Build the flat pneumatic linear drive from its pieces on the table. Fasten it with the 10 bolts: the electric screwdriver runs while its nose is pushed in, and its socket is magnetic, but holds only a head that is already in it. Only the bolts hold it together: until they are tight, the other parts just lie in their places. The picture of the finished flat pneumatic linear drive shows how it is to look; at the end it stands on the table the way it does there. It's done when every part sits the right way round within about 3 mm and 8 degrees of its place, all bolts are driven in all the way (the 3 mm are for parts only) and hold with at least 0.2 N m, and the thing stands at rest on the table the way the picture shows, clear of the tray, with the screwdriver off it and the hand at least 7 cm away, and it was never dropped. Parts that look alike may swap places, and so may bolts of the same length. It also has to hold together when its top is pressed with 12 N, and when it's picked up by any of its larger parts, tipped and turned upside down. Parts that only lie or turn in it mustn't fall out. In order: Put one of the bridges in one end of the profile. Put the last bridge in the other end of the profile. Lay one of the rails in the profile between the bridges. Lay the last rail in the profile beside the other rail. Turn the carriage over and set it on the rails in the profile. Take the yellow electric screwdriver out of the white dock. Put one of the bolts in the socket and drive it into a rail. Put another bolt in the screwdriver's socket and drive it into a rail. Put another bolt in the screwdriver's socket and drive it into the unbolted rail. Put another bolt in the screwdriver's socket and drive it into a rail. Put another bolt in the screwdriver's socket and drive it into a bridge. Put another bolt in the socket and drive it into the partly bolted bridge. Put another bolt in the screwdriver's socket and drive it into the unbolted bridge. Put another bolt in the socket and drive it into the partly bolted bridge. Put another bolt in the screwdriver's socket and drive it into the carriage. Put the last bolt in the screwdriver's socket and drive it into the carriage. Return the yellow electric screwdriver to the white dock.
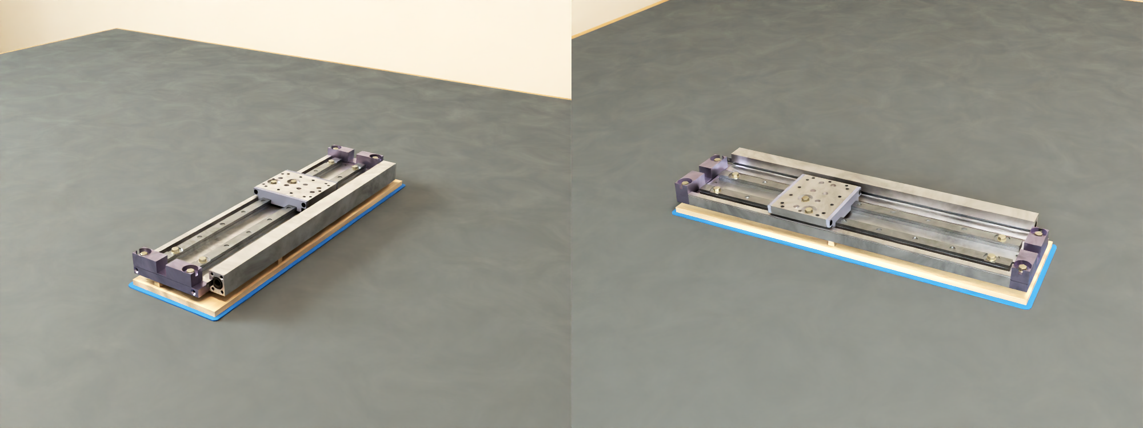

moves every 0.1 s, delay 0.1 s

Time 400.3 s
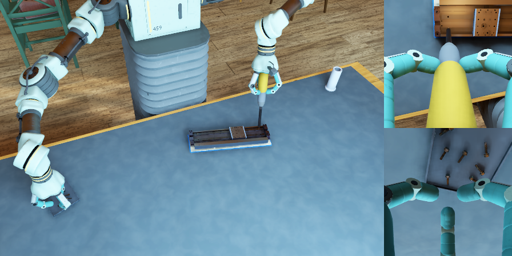C547 R392736392501600499590500543025t500480633i518510633m482510633e378667462 L566703488502596471419485444024t500523632i517491632m484491632e608624556

L499499502t501485490
L495499502t501485490i479514481
Lt501485490
L496498502t501485490
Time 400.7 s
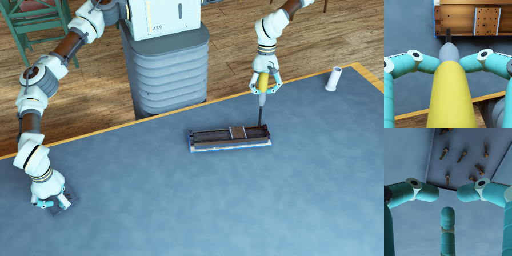C547 R392736393501600499590500543025t500480633i518510633m482510633e378667462 L565703489502596471419485443024t500523632i517491632m484491632e608624556

L500498502t501485490
L503498503t501485490
L503499503t501485490
Lt501485490
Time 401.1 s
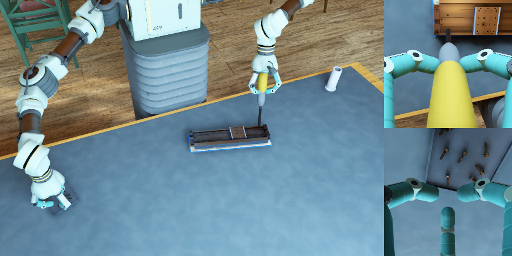C547 R392736392501600499590500543025t500480633i518510633m482510633e378667462 L566703489502596471419485444024t500523632i517491632m484491632e608624556

L500498497503500501500t501485490
L501496491507500501500t501485490
L501495486510500501500t501485490
L501495484511500501500t501485490
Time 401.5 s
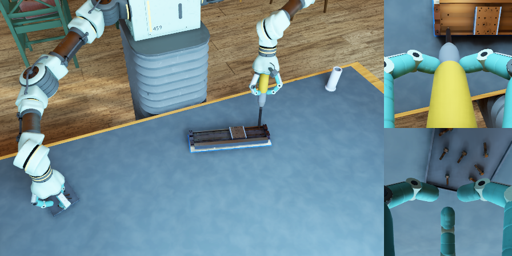C547 R392736393501600499590500543025t500480633i518510633m482510633e378667462 L566703487501597476419487443024t500523632i517491632m484491632e608624555

L501496484511500501500t501485490
L501497484511500501500t501485490
L502497485511500501500t501485490
L502497485510500501500t501485490
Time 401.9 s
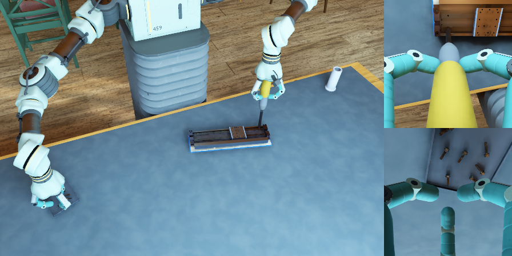C547 R392736392501600499590500543025t500480633i518510633m482510633e378667462 L566702481500600490419494442024t500523632i517491632m484491632e604621545

L501498489507500501500t501485490
Lt501485490
Lt501485490
Lt501485490
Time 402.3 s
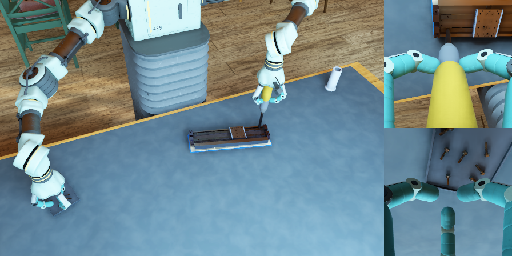C547 R392736392501600499590500543025t500480633i518510633m482510633e378667462 L567702478499600499419498441024t500523632i517491632m484491632e600620537

Lt501485490
Lt501485490
Lt501485490
Lt501485490
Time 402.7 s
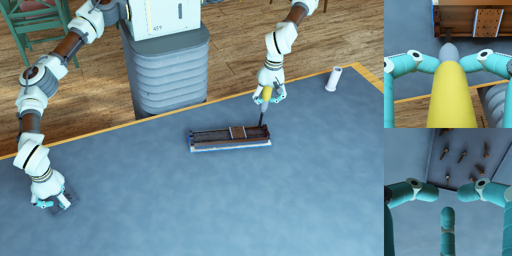C547 R392736393501600499590500543025t500480633i518510633m482510633e378667462 L567702478499600498419498441024t500523632i517491632m484491632e600620537

L500499501t501485490
L500502501t501485490
L500504501t501485490
L501505501t501485490
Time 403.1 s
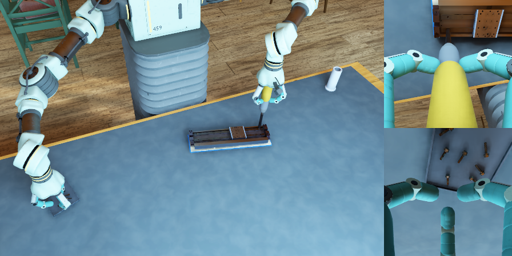C547 R392736392501600499590500543025t500480633i518510633m482510633e378667462 L567703478499600499419498441024t500523632i517491632m484491632e600620537

L501505501t501485490
L501505502t501485490
Lt501485490
Lt501485490
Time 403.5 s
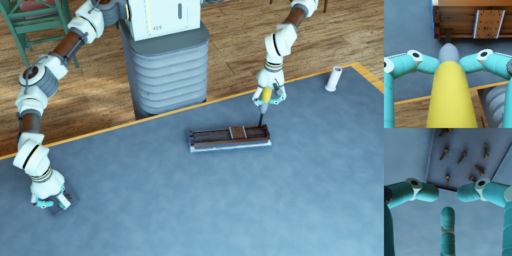C547 R392736393501600499590500543025t500480633i518510633m482510633e378667462 L567704478499600498419498441024t500523632i517491632m484491632e600621537

L500503501t501485490
L500504501t501485490
Lt501485490
Lt501485490
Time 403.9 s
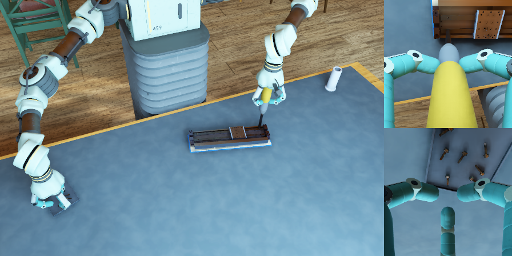C547 R392736393501600499590500543025t500480633i518510633m482510633e378667462 L567704477499600498419498441024t500523632i517491632m484491632e600621537

L501503502t501485490
Lt501485490i480514482
Lt501485490
Lt501485490i480514481e504515500
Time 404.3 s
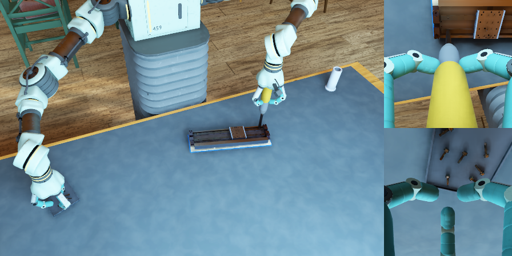C547 R392736393501600499590500543025t500480633i518510633m482510633e378667462 L567704477499600498419498441024t500523632i516491632m484491632e600621537

Rt500501500i499500500m501500500 Lt501485490
R501503501500500501500i499499500 L501504502t501485490
R501508501t500504500i497498500m504498500 Lt501485490
R501516501500499501500t500504498i496498498m504497498 Lt501485490m516507489
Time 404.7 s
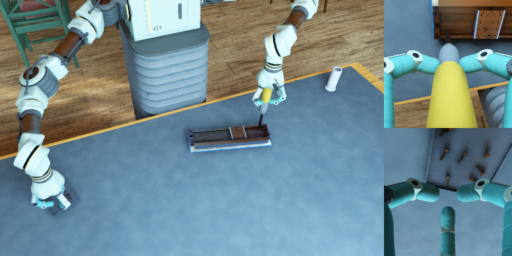C547 R392737392500600499590500543023t500480633i517510633m483510633e378668462 L567704477499600498419498441024t500523632i516491632m484492632e601624537

R500519501500499500500t500508495i490494493m510494493 L500504502t501485490
R501518501t500511493i486492490m514492490 Lt501485490
R502514501t500507496i491494494m510495494 Lt501485490
R502509501t500495505i507504506m494504506 Lt501485490i480514482
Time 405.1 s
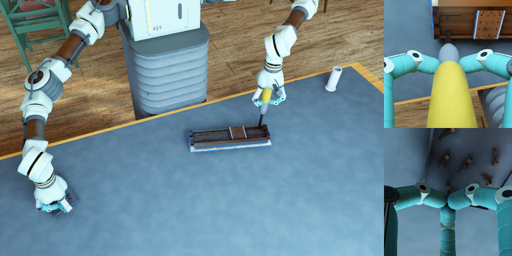C547 R392744392500600500590500544000t500491627i507503626m493503626e381671461 L567705477499600498419498441024t500522632i516491632m484491632e601624537

R501506502t500493505 L501504502t501485490
Lt501485490
Rm492504505 Lt501485490
Rm492505506 Lt501485490
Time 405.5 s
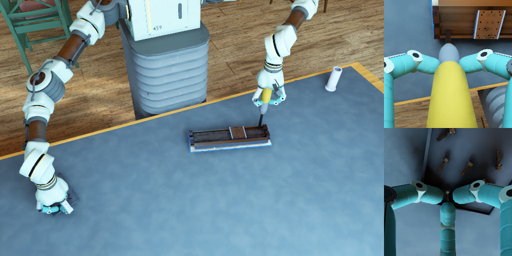C547 R392745392500600499590500544011t500484632i513508632m491505628e382672461 L567705478499600498419498441024t500523632i517491632m484491632e601624537

Rt500505501i496498501m499501505 L500505501t501485490
Lt501485490
Rt500505500m500500504 Lt501485490
Rt500505500i495497500m501500504 Lt501485490
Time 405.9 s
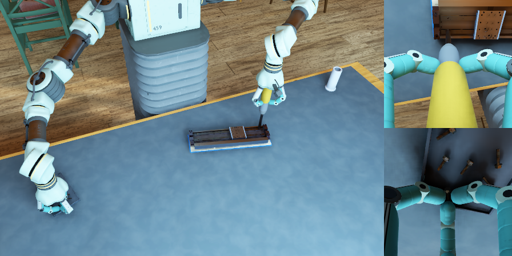C547 R392745392500600499590500544005t500489633i511506633m493504629e382672461 L567705478499600498419498441024t500522632i516491632m484491632e601625537

Rt500505500m501500503 Lt501485490
Rt500505500i495497500m501500503 Lt501485490
R499500502i495497499m502499503 Lt501485490
R499501502t500502499i498499499 Lt501485490
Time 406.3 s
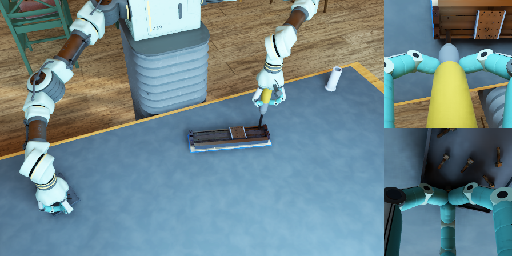C547 R392745392500600499590500544000t500492634i507504634m494504630e382672461 L567705478499600498419498441024t500522632i516491632m484491632e601625537

R499499503 Lt501485490
R499496503t500506496i493496495m503498498 L500504502t501485490i480515482
R499490503 L500504502t501485490
R500482502i493496495 Lt501485490
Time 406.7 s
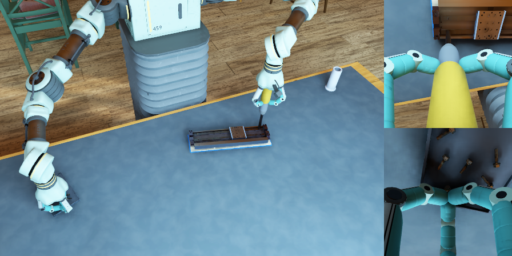C547 R392744392500600500590500544000t500493634i507504634m494504632e382672461 L567705477499600498419498441024t500522632i517491632m484491632e601625537

R501479502 Lt501485490i481514482
R501482502 Lt501485490
R501487502 Lt501485490i480514482
L501504502t501485490
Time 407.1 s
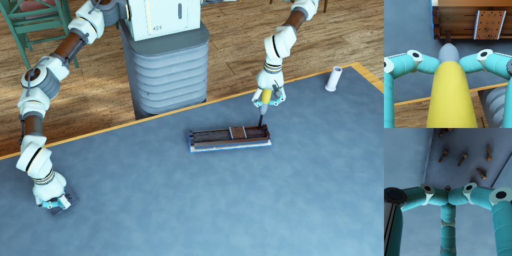C547 R392738393500600499590500544000t500493634i507504634m494504632e379669462 L567705478499600498419498441024t500522632i517491632m484491632e601625537

Lt501485490
Lt501485490
Lt501485490
L500504502t501485490i480516480
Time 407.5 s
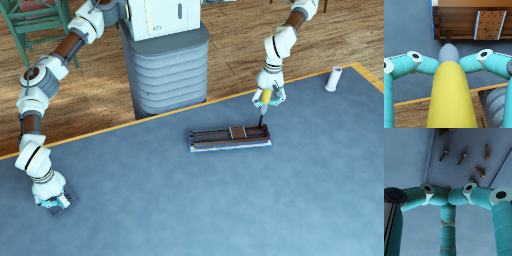C547 R392737393500600500590500544000t500493634i507504634m494504632e379668462 L567706477499600498419498441024t500522632i514489632m482493632e601625537

Li483518481m519504488
L500504503i484516484
hold
L501505502
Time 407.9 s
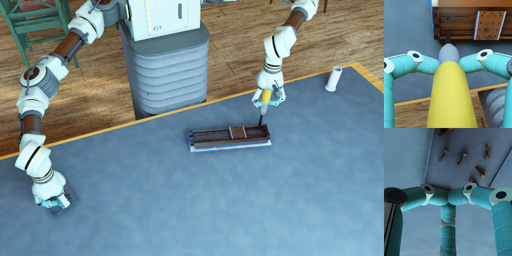C547 R392737393500600500590500544000t500493634i507504634m494504632e379668462 L566706477499600498419498441024t500522632i516490632m483491632e601625537

Li482515483
hold
L501504502
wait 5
Le502511499
hold
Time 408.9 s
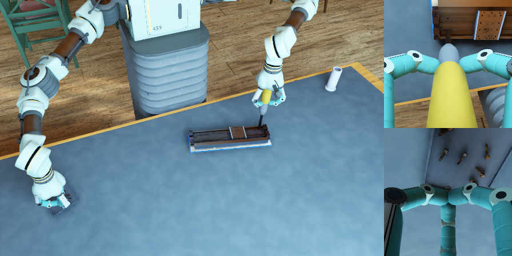C547 R392737393500600500590500544000t500493634i507504634m494504632e379668462 L567706477499600498419498441024t500522632i516491632m483491632e601625537

hold
hold
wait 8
R501498501500499500500
R502495502500498500500
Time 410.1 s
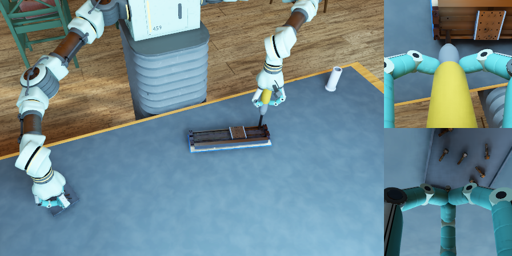C547 R392737393500600500590500544000t500493634i507504634m494504632e379668462 L567706477499600498419498441024t500522632i516491632m483491632e602627537

R504491503500495499500
R509487506499487497500
R516487509499477495500 Lm516506489
R525490512498466492500
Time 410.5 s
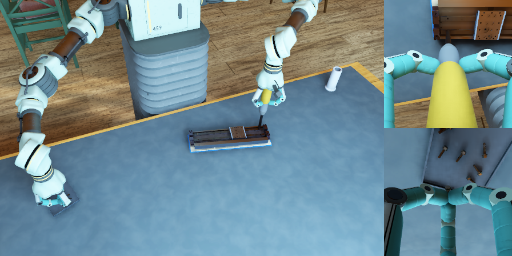C547 R393735393502600499587499550000t500493634i507504634m494504632e377667462 L567706477499600498419498441024t500522632i516491632m483491632e602627537

R531494515498459491500
R535497517496454489500
R535498518495452489500
R536498518493452488500 L501503502i482516483
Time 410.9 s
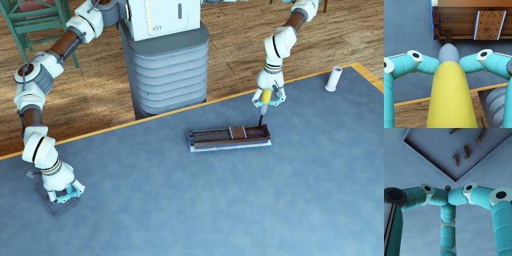C547 R404733398512599500553494584000t500493634i507504634m494504632e373667464 L567706477499600498419498441024t500522632i516491632m483491632e602627537

R537498518491452488500 L501502502
R537498518489452488500 L500497502
R536499518488453488500 L500490501
R536498518486453488500 L498480500500501501500
